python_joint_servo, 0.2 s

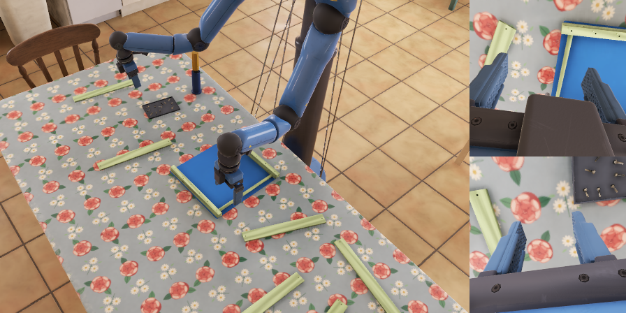R joints 26 27 74 -5 -110 -22, 503 -447 120, -18 -2 -98, 10 99 -4, 58. L joints 13 24 91 0 -114 -13, 553 323 178, 0 0 -100, 0 -100 0, 94. Torso joints 717. Base. Camera 1136 1106 1414, -41 -53 -74, -81 59 2
right.servo_j([0.457, 0.475, 1.288, -0.094, -1.920, -0.379])
right.gripper.move(0.058)
left.servo_j([0.224, 0.415, 1.583, 0.001, -1.998, -0.224])
left.gripper.move(0.094)
torso.move(0.717)
base.move(0.000, 0.000, 0.000)

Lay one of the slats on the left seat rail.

right.servo_j([0.543, 0.512, 1.187, -0.111, -1.875, -0.456])
left.servo_j([0.223, 0.415, 1.582, 0.000, -1.998, -0.224])
